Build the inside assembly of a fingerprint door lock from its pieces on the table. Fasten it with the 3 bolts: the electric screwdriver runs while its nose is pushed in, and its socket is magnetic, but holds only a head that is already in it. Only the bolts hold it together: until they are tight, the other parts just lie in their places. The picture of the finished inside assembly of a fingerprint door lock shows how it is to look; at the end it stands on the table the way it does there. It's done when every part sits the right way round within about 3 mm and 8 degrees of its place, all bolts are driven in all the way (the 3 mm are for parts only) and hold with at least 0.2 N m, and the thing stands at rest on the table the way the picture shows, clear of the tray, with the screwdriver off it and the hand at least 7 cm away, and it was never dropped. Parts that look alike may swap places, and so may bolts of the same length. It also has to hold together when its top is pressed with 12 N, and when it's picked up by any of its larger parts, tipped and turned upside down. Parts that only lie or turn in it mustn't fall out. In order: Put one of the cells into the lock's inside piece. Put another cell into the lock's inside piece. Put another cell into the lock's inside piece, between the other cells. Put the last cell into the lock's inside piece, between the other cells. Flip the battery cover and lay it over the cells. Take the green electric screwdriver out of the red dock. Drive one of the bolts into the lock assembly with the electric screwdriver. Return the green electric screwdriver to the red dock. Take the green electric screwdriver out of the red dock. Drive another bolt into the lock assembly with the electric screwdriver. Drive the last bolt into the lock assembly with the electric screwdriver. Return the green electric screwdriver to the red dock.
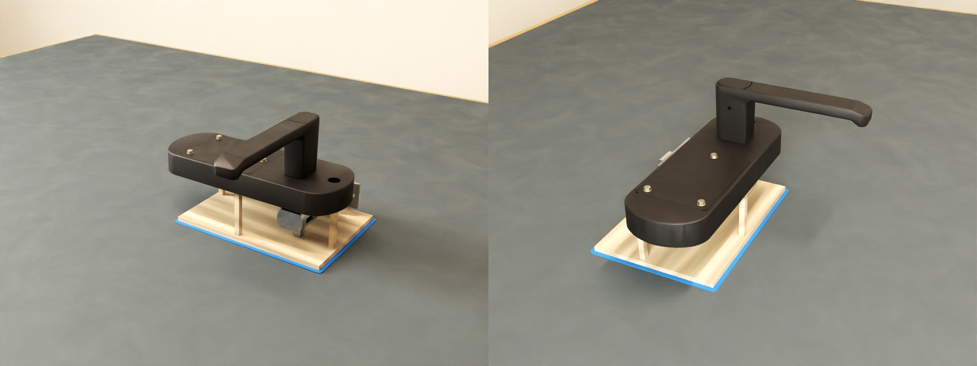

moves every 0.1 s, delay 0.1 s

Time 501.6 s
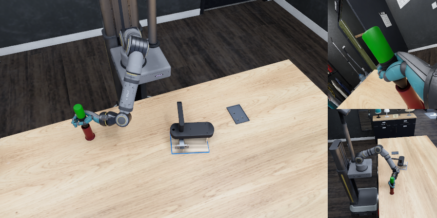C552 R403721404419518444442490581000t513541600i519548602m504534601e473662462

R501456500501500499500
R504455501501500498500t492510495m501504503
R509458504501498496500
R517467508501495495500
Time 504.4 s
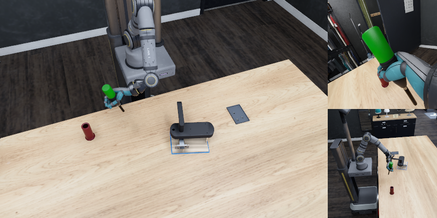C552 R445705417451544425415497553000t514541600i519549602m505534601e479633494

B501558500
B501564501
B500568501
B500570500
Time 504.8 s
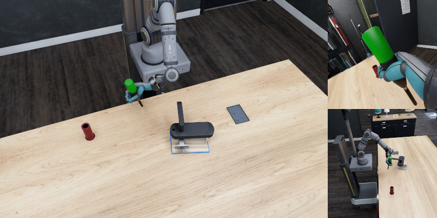C552 R468705425451544425415496553000t514541600i519549602m505534601e501633502

B500571500
B501569500
B501565500
Ri500496499 B500559500
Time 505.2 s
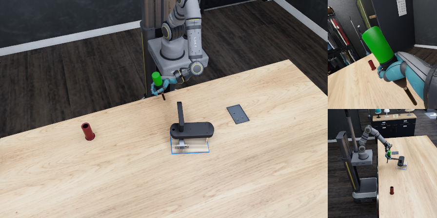C552 R496705436451544424415496553000t514541600i519549602m505534601e528633512

B500551500
B500542500
B500533501
B500522501
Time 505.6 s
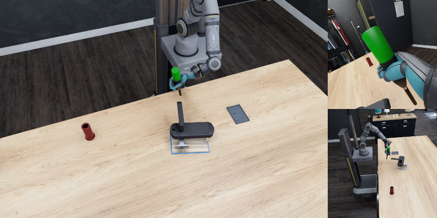C552 R515705442451544424415496553000t514541600i520549602m505534601e549633520

B500511500
hold
hold
hold
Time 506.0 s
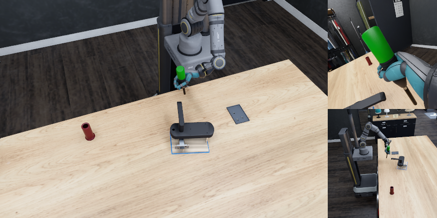C552 R518705444451544425415496553000t514541600i520549602m505534601e554633522

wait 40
Ri499495498
hold
hold
hold
hold
hold
hold
hold
hold
R502499501
R507500503501498500500
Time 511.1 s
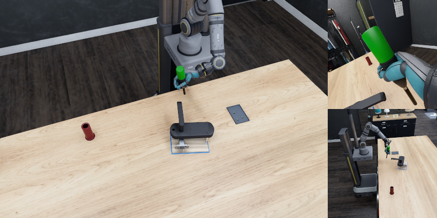C552 R518705444451544424415496553000t514541600i519549602m505534601e554633522

R516501506502495500500
R528503510503491500500
R540505513504487500500
R551507516505483500500
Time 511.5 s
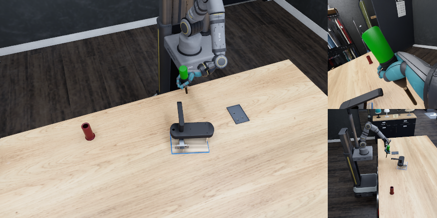C552 R523706446455545423413496548000t514541600i519549602m505534601e555632524

R556509518506481501500
R559510519507480501500
R559512519507480501500
R559513519507479500500
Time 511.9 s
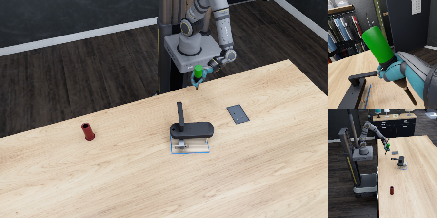C552 R542709452472549418404492528000t514541600i519549602m505534601e556630529

R559514519507478500500
R559514519508478500500
R559515519508478500500
R557516518508478499500
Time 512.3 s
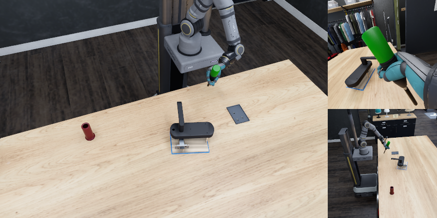C552 R564714459493555417401490502000t514541600i519549602m505534601e559630532

R554518516508478499500
R548520514507479499500
R540521512507481500500
R529521509505486499500
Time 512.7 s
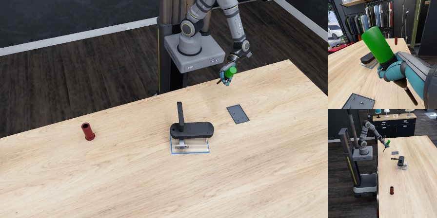C552 R583721465514563423403491476000t514541600i519549602m505534601e563632533

R518519506504490499500
R508515502
R502510501
hold
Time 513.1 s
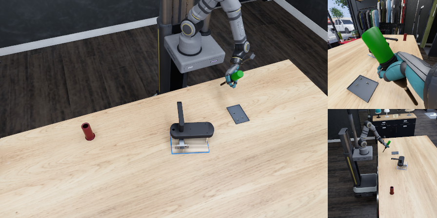C552 R592728468524566429408493462000t514541600i519549602m505534601e567634532

hold
hold
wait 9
R499499500500500501500
hold
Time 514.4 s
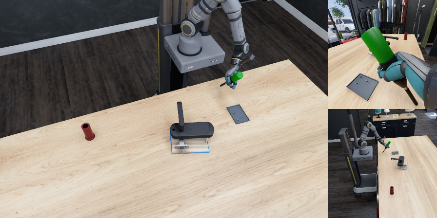C552 R592729468525566429408494462000t514541600i519549602m505534601e568634531

hold
hold
hold
hold
hold
hold
hold
hold
hold
hold
hold
hold
hold
hold
hold
Ri499496499
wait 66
R499498499
R497496497500500500500
R495494495499501500500
